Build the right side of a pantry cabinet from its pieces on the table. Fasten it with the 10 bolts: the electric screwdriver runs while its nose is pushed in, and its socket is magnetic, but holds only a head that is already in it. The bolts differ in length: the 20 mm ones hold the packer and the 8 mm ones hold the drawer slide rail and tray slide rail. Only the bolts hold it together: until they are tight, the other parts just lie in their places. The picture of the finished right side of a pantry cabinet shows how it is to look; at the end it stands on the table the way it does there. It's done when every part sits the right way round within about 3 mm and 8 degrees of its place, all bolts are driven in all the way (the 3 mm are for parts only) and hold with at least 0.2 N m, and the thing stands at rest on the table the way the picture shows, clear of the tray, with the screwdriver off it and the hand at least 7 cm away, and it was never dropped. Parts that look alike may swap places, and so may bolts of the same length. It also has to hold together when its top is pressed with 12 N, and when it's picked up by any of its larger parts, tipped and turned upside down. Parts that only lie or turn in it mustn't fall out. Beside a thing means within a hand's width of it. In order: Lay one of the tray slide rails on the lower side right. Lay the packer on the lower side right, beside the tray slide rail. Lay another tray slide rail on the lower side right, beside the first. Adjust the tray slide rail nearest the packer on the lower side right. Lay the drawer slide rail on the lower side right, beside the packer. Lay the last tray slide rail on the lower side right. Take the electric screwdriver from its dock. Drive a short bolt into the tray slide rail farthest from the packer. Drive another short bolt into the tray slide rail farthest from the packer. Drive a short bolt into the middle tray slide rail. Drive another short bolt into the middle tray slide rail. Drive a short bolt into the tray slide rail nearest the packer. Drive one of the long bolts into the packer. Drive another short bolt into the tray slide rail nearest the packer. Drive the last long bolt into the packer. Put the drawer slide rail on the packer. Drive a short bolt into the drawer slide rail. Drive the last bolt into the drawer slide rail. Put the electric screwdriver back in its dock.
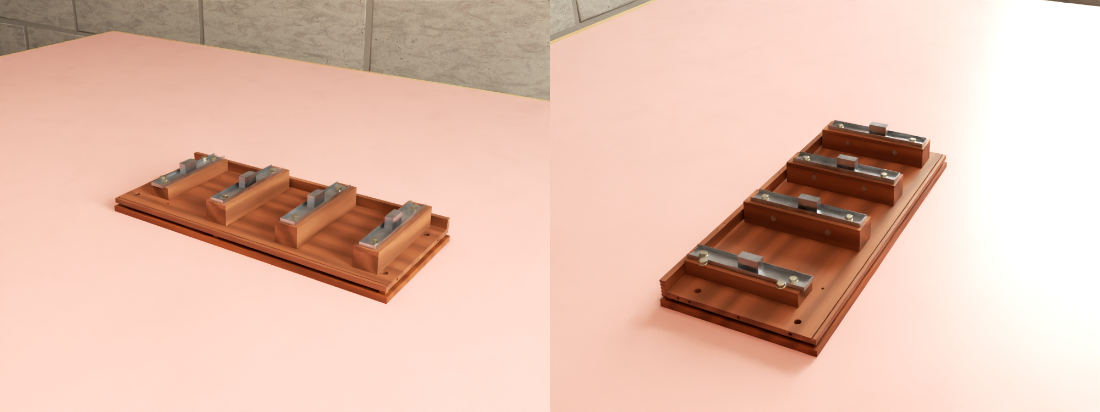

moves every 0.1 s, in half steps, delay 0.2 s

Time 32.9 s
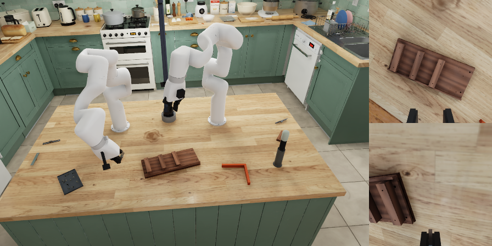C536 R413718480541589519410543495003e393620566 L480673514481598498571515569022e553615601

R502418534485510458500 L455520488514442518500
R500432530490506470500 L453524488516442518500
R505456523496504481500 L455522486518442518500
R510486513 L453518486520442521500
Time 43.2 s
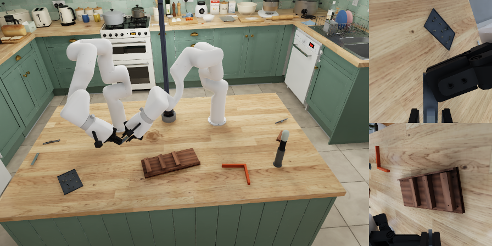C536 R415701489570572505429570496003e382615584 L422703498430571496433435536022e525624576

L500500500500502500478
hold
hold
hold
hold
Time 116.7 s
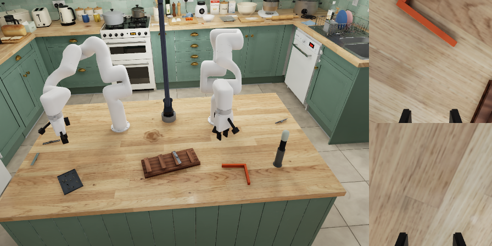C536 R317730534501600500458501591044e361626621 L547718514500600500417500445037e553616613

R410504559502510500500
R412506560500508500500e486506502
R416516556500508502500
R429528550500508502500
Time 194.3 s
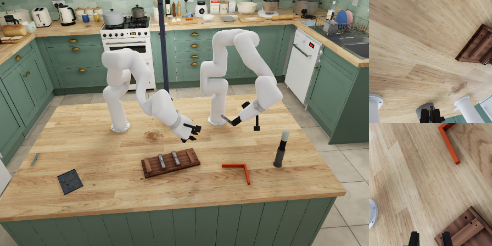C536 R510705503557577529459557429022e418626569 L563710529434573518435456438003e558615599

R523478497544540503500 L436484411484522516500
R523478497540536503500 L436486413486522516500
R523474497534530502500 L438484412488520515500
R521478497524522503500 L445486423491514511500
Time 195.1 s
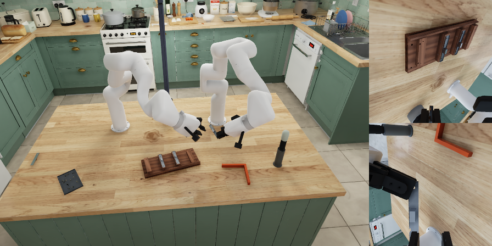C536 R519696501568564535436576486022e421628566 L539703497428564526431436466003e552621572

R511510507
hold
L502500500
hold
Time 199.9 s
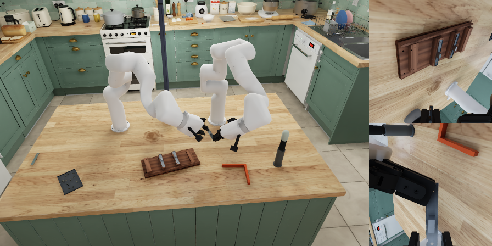C536 R522698502568564535436576486022e422629566 L536705496427564526432435466003e551621572

R521518509495500505500
R517520506497500506500
R517518510497500506500
R509510505
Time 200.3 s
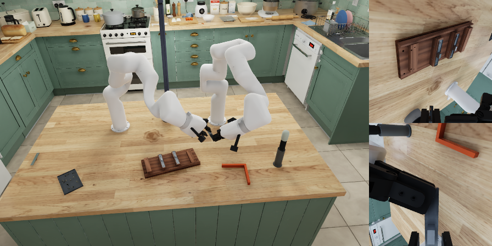C536 R526702504566567534434573485022e425631566 L535705496427564526432435466003e551621572

hold
hold
R500502500500502500478
hold
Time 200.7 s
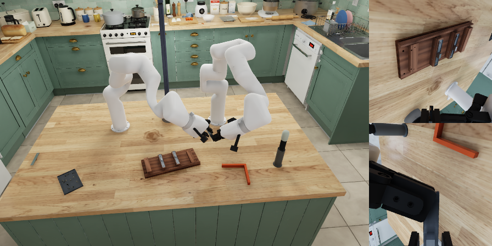C536 R527703505565568533433572484022e425631566 L535705496427564526432435466003e551621572

hold
hold
hold
hold
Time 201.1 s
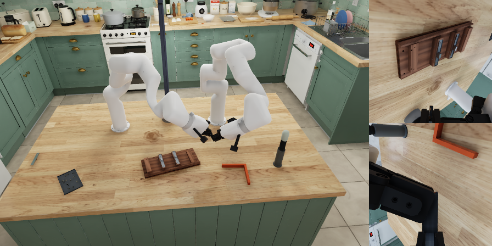C536 R527703505566568532433572485008e425631566 L535705496427564526432435466003e551621572

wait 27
L500500500500500500514
L500500500500500500512
hold
hold
hold
hold
hold
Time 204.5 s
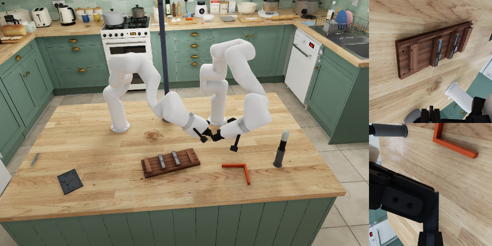C536 R527703505566568532433572485007e425631566 L535705496427564526432435466003e551621572

hold
hold
L500500500
hold
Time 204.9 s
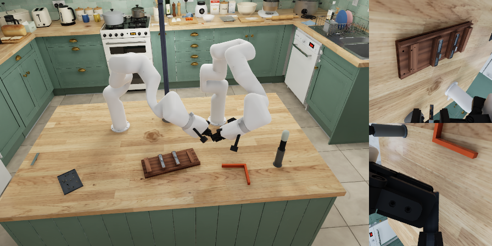C536 R527703505566568532432572485007e425631566 L535705496427564525432435466018e551621572

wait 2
R496494498 L508494497
R489484495 L519482492
R477492493500500502500 L528476489
R468514496497500508500 L525480491
R459546505494500517500 L520496499499500494500
R450560510487500527500e501492524 L516512504496500487500
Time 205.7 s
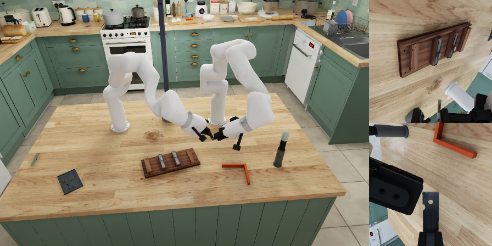C536 R524702504565569532432571484007e424630567 L539702494427564525431435466018e552622571

R442566511481500536500 L509524507493500477500
R436572510476500547500 L511530509488500466500
R434572510473500553500 L511528507484500454500
R438572510471500555500 L511530509481500445500
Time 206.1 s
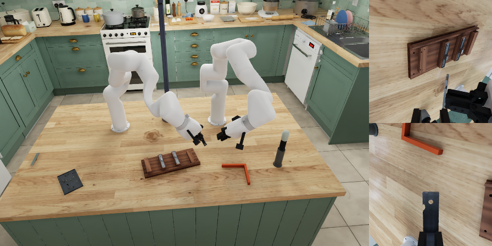C536 R513714506549583525419554478007e424628572 L543705495435573523424443468018e552619576

R440572509473500551500 L509530507479500441500
R444574509476500545500e534516532 L513530508479500439500
R451574508484500534500 L511530507481500443500
R458574511489500525500 L509526507482502449500
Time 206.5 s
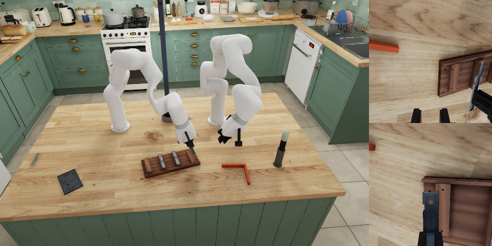C536 R501729507516598508406518472007e428629579 L545711496466593512408470474018e553616590

R471564504492500513500 L509526507487502462500
R488550502 L507524507491500477500
R498530500 L505520505494500487500
hold
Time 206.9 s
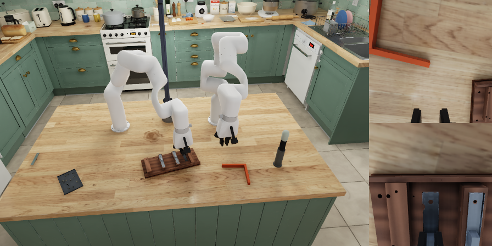C536 R494742509502600501404502471007e432632581 L547716498494600503403495476018e553615596

R502502500500500500500
hold
R500500500
hold
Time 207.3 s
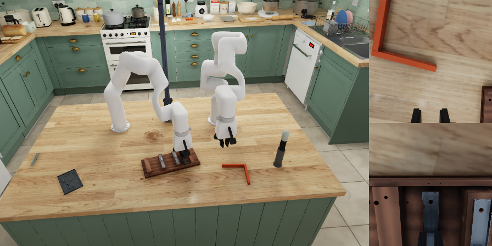C536 R493746509502600500404502471007e434633580 L548718498500600500403500476018e554615597

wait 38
R500506500
R498512502498500500500
R498512502
R500508502
hold
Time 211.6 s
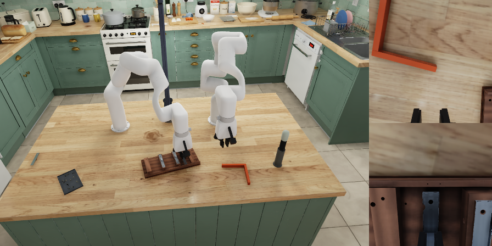C536 R493748509502600499404501471007e434634580 L548718498500600500403500476018e554615597

hold
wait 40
R500500500500500500514
R500500500500500500513
hold
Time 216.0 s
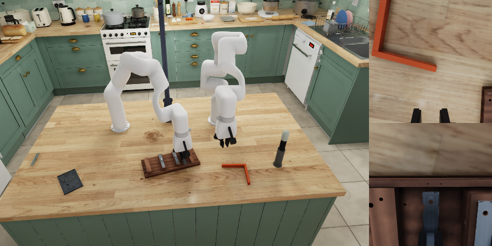C536 R493748509502600499404501471007e434634580 L548718498500600500403500476018e554615597

hold
hold
hold
hold
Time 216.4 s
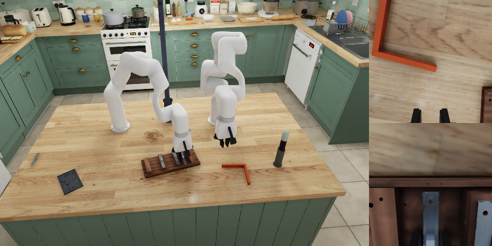C536 R493748509502600499404501471020e434634580 L548718498500600500403500476018e554615597

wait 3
R500496500
R500482500
R498464500500500500524
R488444497
R475436493
R452440482500502500500e457468507
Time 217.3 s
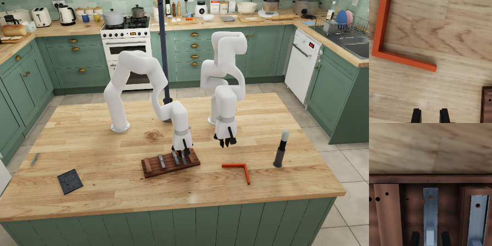C536 R492742509502600499404501471026e431631581 L548718498500600500403500476018e554615597

R431454475
R411474471502504502500
R402484466
R394494465502504500500
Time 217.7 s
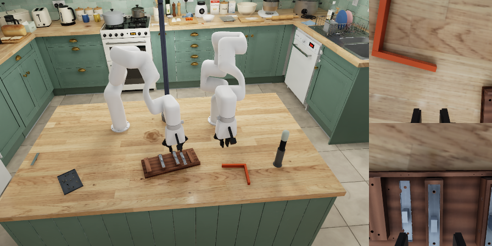C536 R479732504502600499404502472044e421624581 L548718498500600500403500476018e554615597

R394496461500504500500
R396498463
R396498463500502502500e465488494
R396498463500504500500
